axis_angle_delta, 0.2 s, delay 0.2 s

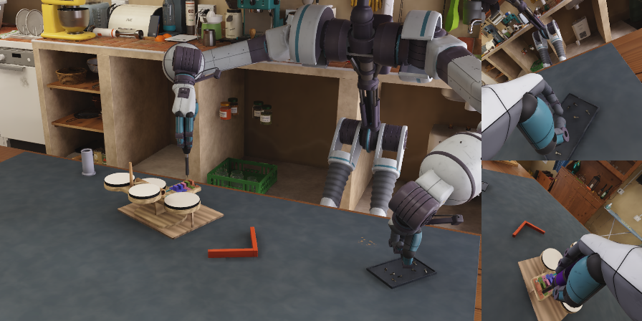R 623 -391 971, 0 -3 -100, 94 34 -1, 25, tips 22 34 153, 33 79 154, 9 81 154. L 731 305 789, -4 2 -100, 91 41 -3, 0, tips 24 -45 133, 27 -72 136, 9 -54 93. Base. Camera 2017 472 1547, -84 -41 -37, -44 90 0

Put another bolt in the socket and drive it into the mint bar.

right position: -0.1 -0.1 -0.3; gripper: 1.1; thumb: 0.3 2.3 -0.7; index: -0.1 -1.0 -0.3; middle: 0.0 -1.0 -0.4
left position: 0.0 0.0 0.0; index: 0.0 0.0 0.0; middle: 0.0 -0.1 -0.1
base: 0.0 0.0 0.0
